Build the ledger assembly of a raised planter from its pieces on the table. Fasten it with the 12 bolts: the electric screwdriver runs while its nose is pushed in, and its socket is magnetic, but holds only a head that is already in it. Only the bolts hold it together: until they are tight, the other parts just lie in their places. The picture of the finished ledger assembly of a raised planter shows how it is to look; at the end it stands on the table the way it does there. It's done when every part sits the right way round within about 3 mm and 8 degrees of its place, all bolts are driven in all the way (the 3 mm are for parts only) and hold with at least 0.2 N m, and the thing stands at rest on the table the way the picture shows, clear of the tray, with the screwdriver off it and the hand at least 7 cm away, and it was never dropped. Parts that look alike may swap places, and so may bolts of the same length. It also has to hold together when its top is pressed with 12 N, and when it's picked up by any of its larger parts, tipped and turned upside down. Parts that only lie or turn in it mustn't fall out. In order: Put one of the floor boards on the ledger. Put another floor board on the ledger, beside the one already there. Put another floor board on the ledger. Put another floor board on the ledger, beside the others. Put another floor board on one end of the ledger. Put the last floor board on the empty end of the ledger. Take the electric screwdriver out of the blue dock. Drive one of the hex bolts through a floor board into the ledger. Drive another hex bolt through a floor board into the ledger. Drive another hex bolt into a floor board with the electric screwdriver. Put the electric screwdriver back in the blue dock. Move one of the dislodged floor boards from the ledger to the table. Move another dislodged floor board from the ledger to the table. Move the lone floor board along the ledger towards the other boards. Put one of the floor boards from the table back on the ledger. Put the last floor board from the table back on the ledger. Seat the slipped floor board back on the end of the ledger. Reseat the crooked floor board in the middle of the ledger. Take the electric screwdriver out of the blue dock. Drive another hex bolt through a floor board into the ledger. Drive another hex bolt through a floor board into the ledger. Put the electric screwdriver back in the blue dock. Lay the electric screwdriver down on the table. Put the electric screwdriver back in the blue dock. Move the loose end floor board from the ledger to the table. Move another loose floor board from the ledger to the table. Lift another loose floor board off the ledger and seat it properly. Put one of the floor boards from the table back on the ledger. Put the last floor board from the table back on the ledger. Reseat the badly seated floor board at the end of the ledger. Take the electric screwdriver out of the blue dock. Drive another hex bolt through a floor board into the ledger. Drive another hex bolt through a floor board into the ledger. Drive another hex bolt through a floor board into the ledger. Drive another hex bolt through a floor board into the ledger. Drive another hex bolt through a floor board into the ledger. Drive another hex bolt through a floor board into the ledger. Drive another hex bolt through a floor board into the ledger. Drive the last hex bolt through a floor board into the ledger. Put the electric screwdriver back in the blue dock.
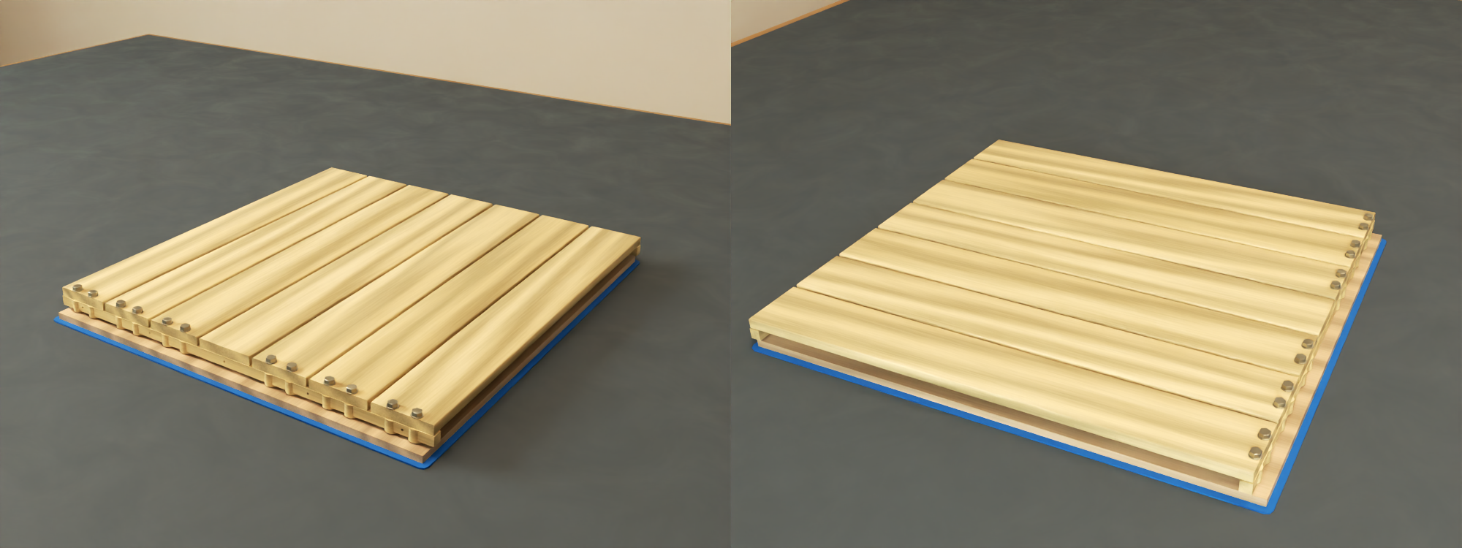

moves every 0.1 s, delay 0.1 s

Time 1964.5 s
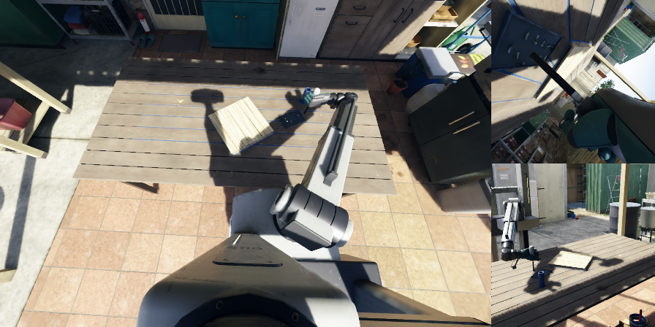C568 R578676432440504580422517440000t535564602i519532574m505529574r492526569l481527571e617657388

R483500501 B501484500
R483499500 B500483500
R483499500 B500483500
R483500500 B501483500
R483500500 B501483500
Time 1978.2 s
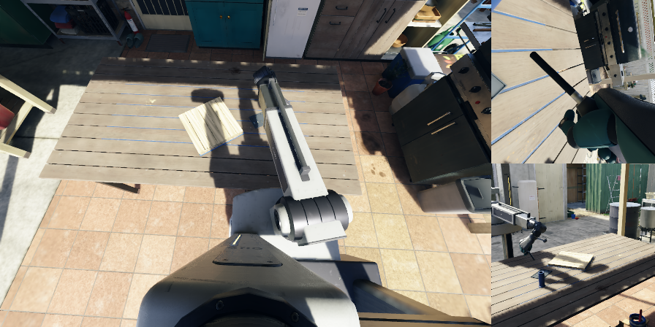C569 R549679382506583445596511527000t535564602i519532574m505529574r492526569l480527571e525629375

R515487503493482498500
R515489504493482498500
R513490507493483498500
R512491509493483498500r499503484
R511491511492483498500
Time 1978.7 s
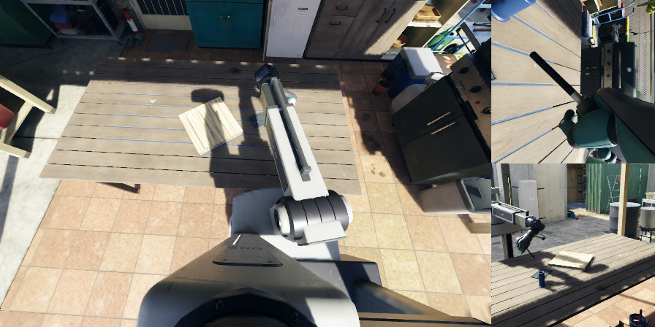C569 R556674385526575439584514553000t535564602i519532574m505529574r492526569l480527571e526627374

R510490512491483498500
R509490513491483498500
R508491513491484498500
R507492514491484498500
R506492515491484498500
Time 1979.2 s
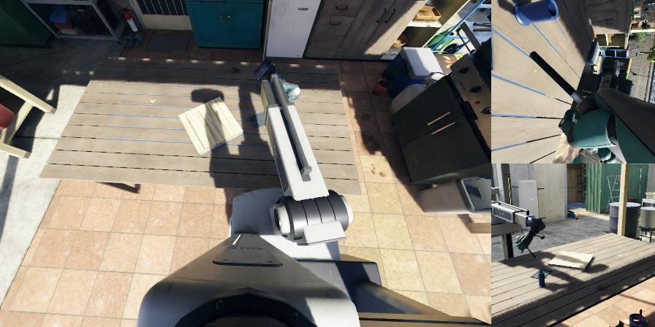C569 R561668391547563438565522573000t535564602i519532574m505529574r491526569l480527571e526625377

R505493516490484498500r500503484
R503494516490485498500
R502495517490485499500
R502496518490484499500
R501496518489485499500
